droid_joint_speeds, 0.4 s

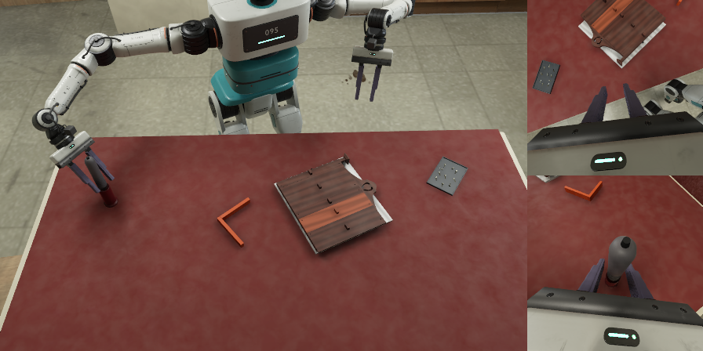R joints 84 105 -98 61 -41 73 92, 326 -680 119, 54 34 -77, 53 -85 0, 50. L joints 65 75 -46 134 -90 85 22, 397 244 209, 35 -24 -91, -58 -82 0, 39. Torso joints 307. Base. Camera 1311 -509 1235, -57 23 -79, 39 92 -2

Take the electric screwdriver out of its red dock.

[-0.01, 0.01, 0.00, 0.02, 0.00, -0.02, 0.02, 0.92, 0.00, 0.00, 0.00, 0.00, 0.00, 0.00, 0.00, 0.70, 0.000, 0.000, 0.000, 0.000]
